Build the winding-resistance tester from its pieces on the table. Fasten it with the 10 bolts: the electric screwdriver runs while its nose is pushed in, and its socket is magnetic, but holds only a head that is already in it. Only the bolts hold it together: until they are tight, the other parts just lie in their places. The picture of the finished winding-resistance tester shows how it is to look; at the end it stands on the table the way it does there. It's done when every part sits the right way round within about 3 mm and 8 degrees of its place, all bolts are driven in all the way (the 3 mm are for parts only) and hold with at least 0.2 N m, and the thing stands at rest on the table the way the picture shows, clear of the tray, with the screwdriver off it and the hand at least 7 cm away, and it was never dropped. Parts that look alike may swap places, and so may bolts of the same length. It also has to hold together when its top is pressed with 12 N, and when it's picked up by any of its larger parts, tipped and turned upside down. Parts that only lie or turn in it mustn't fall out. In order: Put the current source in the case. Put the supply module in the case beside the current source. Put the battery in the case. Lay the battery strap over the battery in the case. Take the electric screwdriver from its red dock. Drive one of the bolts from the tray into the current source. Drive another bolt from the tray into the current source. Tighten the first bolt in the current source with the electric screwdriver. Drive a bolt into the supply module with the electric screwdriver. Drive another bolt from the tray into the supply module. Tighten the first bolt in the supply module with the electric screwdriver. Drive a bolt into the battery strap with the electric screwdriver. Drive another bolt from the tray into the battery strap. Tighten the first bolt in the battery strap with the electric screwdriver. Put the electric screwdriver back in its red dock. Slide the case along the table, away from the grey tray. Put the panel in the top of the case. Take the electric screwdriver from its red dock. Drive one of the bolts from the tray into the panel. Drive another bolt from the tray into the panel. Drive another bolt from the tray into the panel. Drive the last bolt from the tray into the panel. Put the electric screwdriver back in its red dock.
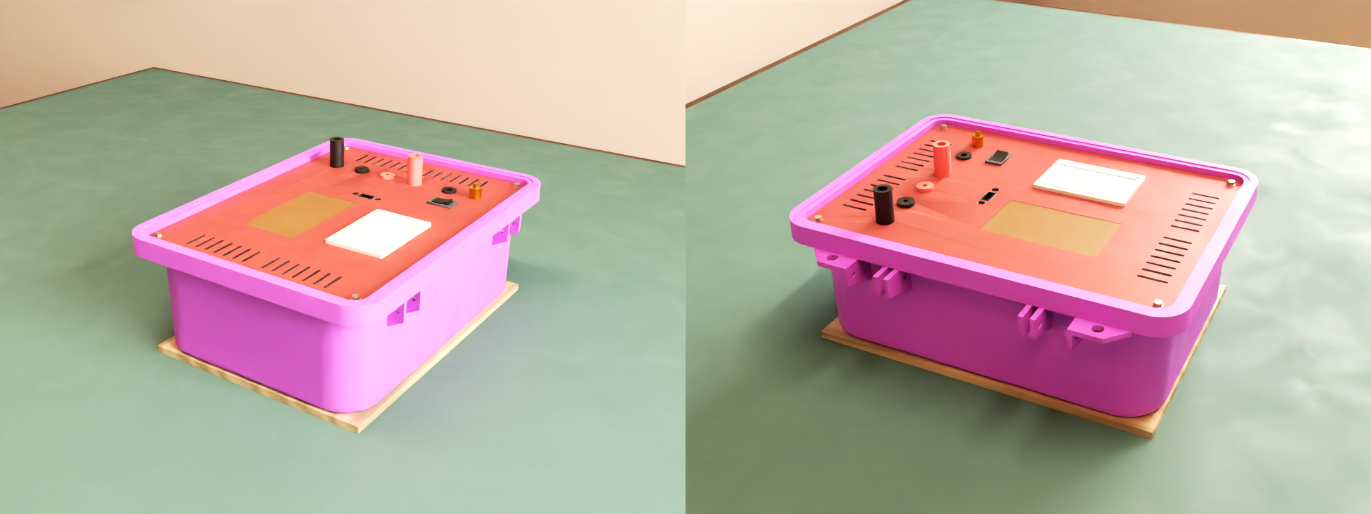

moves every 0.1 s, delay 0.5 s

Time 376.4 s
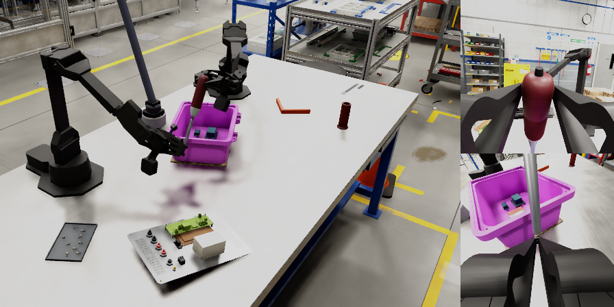C531 R471687562540559570584506446002 L480638575438488422422498562035

hold
hold
hold
R505492503
hold
hold
R504492503
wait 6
R504491503
R505489504
R505487504
R506485504
R506482504
R507478505
R507475505
R508471506
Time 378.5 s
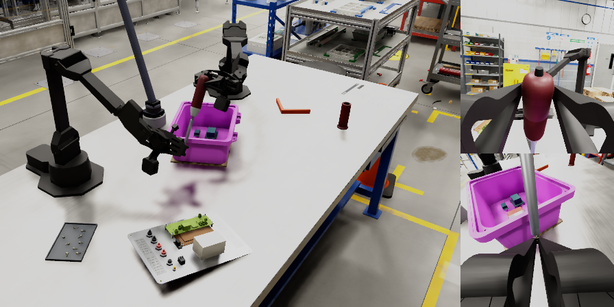C531 R471687562540560569584506446002 L480638575438488422422498563035

R508468506
R509466506
R510466507 L497481504
hold
hold
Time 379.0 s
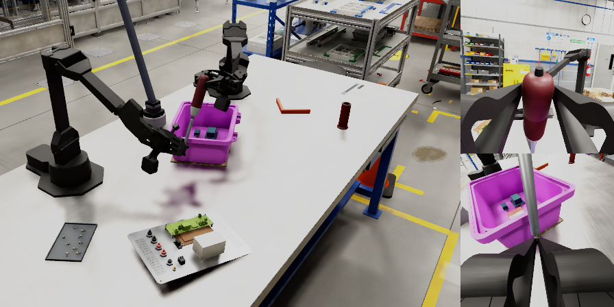C531 R471687562539561569583509446002 L480638575438488422422497563035

hold
R507478506
hold
hold
hold
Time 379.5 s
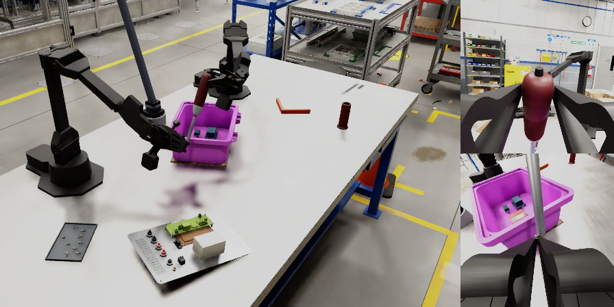C531 R472683562538561569583509446002 L482637575439487422421498562035

hold
R506483505
R505490503
R504498501
R503505500
R502507500
hold
R501502499
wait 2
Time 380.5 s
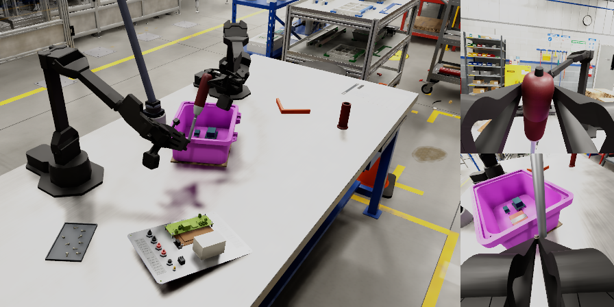C531 R472683562539561569584506447002 L482637575439487422421498562035

hold
hold
hold
hold
hold
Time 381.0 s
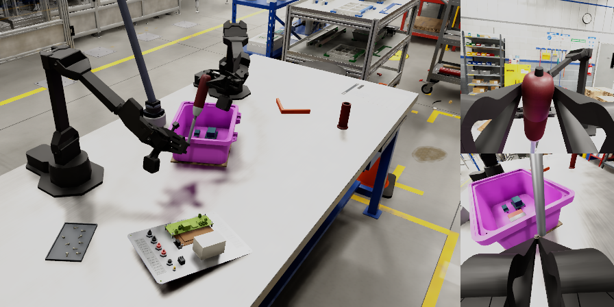C531 R472685563540559570585505447002 L481638575439488422421499562035

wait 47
R502498498
R501500498
R501501498
hold
hold
hold
hold
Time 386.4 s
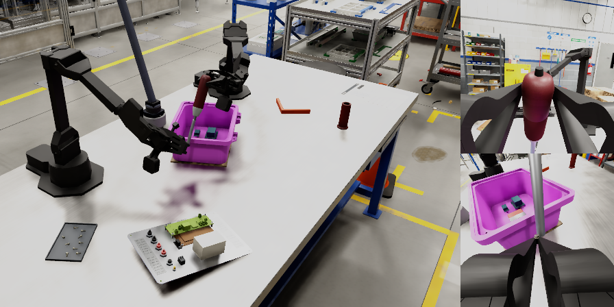C531 R472685562540559570585505447002 L481638575439489422422499562035

hold
hold
hold
hold
hold
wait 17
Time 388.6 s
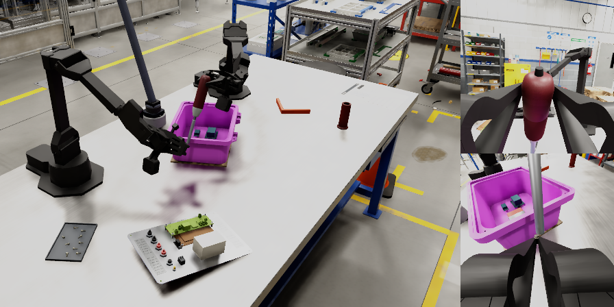C531 R472686562540559570585505447002 L481638575438489422422498562035

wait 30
R503497499 L495476505
R508496502 L498476505495501501500
R512495504 L501475505
L501475505495500501500
R510493504
hold
hold
hold
hold
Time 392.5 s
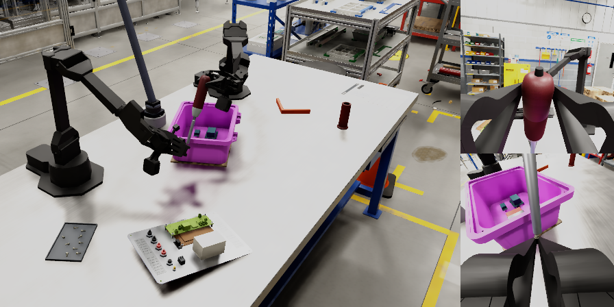C531 R473687562540560570584506446002 L481639575438489422422499563035

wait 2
R506491502
R506490502
R506488502
R506486502
R506484502
R506480503
R506476503
R507473504
R508470505
R509467506
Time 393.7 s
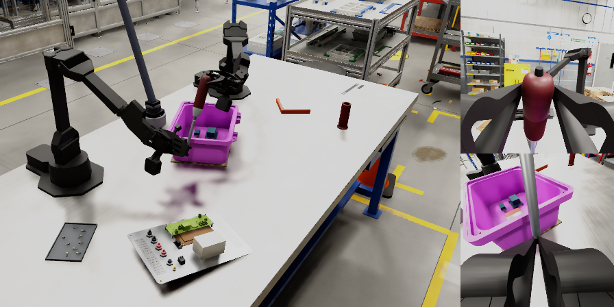C531 R473687563540560569584507446002 L481638575438489422422498562035

R509467507
R508469507
L497483504497501499500
hold
hold
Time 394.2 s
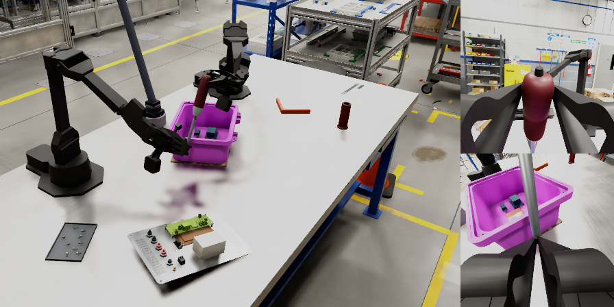C531 R473686562538561569583509446002 L482638575439488422422498562035

hold
hold
hold
hold
R506482504
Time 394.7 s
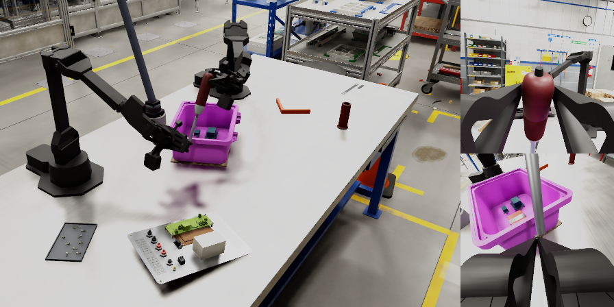C531 R473684562538562569584509446002 L483636575439487422421498561035

R505488502
R504495500
R503502498
R502504497
R502504497
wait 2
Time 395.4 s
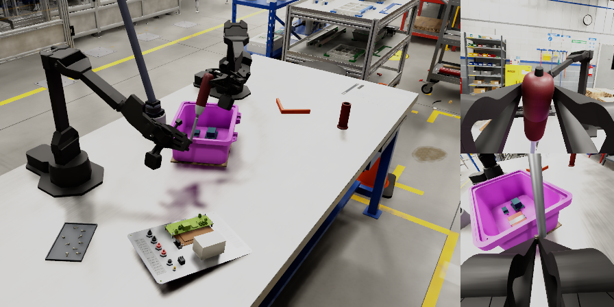C531 R474683563538561569584507447002 L483637575439488422421498561035

hold
hold
hold
hold
hold
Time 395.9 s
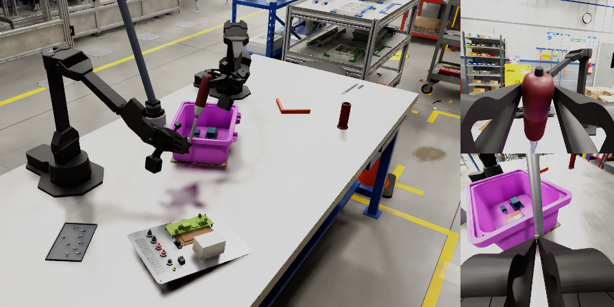C531 R474685562540559570585505447002 L483637575439489422421499562035

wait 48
R501498498
R500501498
R500502497
hold
hold
hold
hold
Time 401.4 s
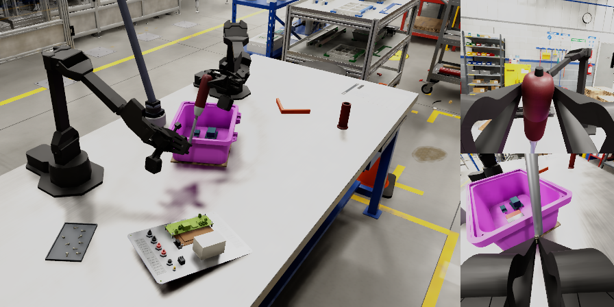C531 R474685562540559570585505447002 L482638575439489422421499562035

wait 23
L496478504
hold
hold
hold
hold
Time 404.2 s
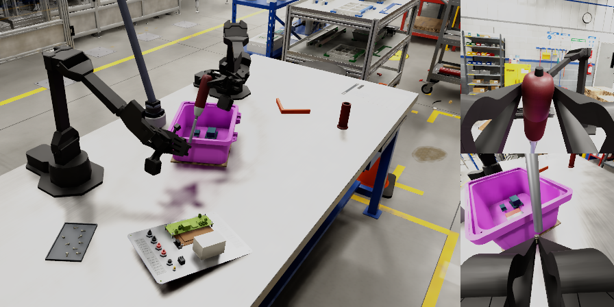C531 R473686562540559570585505447002 L482638575439489422422499562035

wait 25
R504496500 L497477504
R508494503 L499476505
R511493505 L500476505
hold
hold
hold
hold
hold
hold
hold
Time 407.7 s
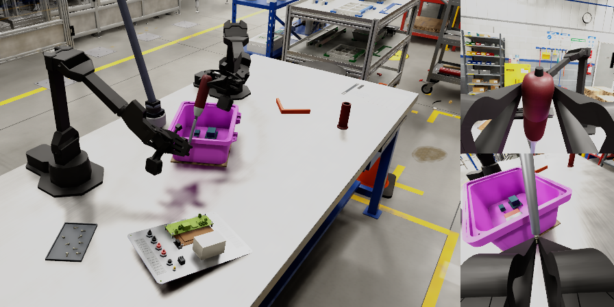C531 R474687562540560570584506446002 L482638575438489422422499562035

R506492502
R506491502
R504489502
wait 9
R505488503
R505486503
R505485503
R506484503
R507480504
R507476504
R508472505 L500476505
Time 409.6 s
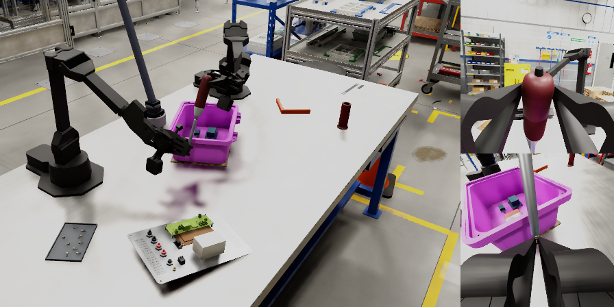C531 R474687563540560570584507446002 L482638575438489422422498562035

R508469506
R509467506
R509465507 L498479504496500499500
L497481504
hold
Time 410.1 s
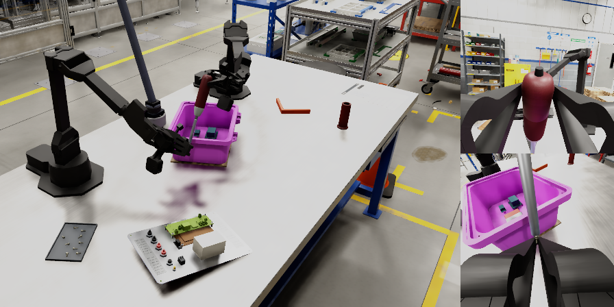C531 R474687562539561569584508446002 L482638575438489422422498562035

hold
hold
hold
R508474507
hold
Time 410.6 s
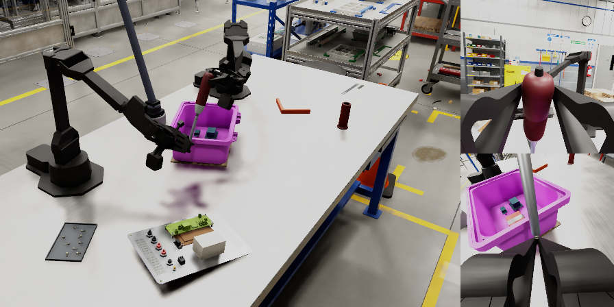C531 R475684562538562569583510446002 L484636575439487422421498562035

hold
R507479506
R508480506
R508483506
R508485506
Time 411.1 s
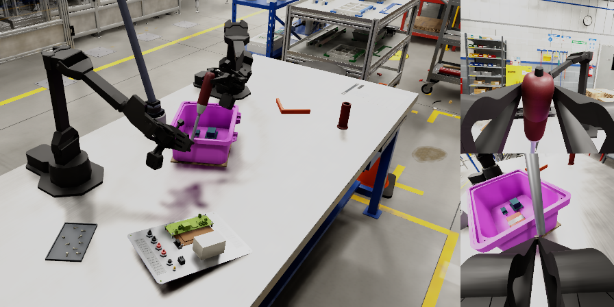C531 R475683562538562569584509446002 L485636575440487421421498561035

R508486507
R508487507
hold
hold
hold
hold
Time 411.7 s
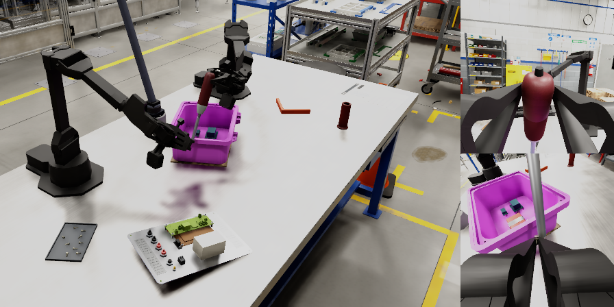C531 R475682563539561569584508446002 L485636575440487421421499561035

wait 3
R505489507
R505495506
R505500504
R504505502
R502506501
R501505500
hold
hold
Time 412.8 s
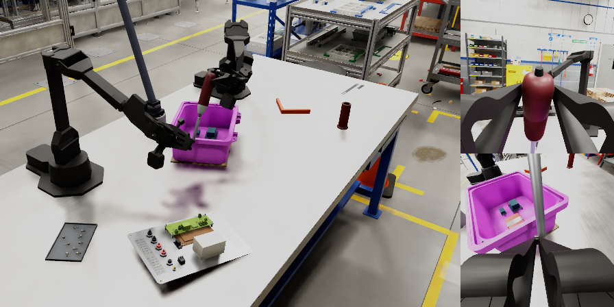C531 R476682562540561569584506446002 L485636575440488421421499561035

hold
hold
hold
hold
hold
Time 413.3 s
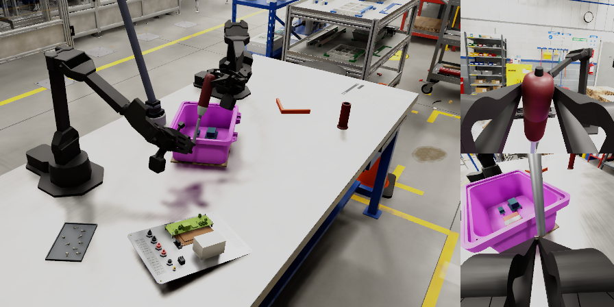C531 R476685563540559570585505447002 L485637575440489421421500561035

hold
hold
hold
hold
hold
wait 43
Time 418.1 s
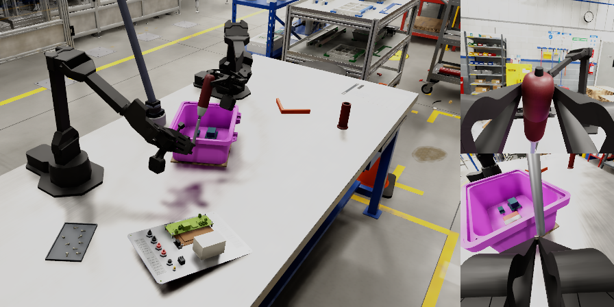C531 R476686563540559570585506447002 L485638575439489421421500561035

hold
hold
hold
hold
hold
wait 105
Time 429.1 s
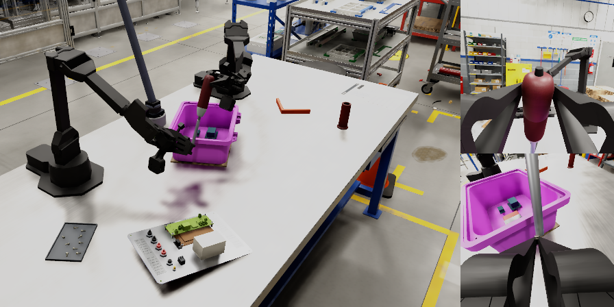C531 R476686563540560570584506447002 L484638575439490421421499561035

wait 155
R503494500
R502497499 L494472506
R501500498500501499500 L495471506
R499504497501501499500
R498508495 L495470506494501501500
R495510494503500498500
R492511493505500497500 L495470506
R489511493507500495500 L494472504
R487509494508501494500 L493474503
R488505496508501494500 L490474502494502502500
